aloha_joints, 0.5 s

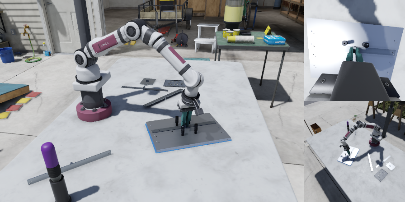R joints 16 58 73 -6 71 -158, 453 -78 791, -11 25 -96, 91 41 0, 7. Camera 501 -946 1355, -19 87 -46, 98 20 -3
[0.278, 1.004, 1.280, -0.104, 1.239, -2.753, 0.09]

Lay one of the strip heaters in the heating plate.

[0.278, 1.007, 1.280, -0.103, 1.236, -2.753, 0.28]
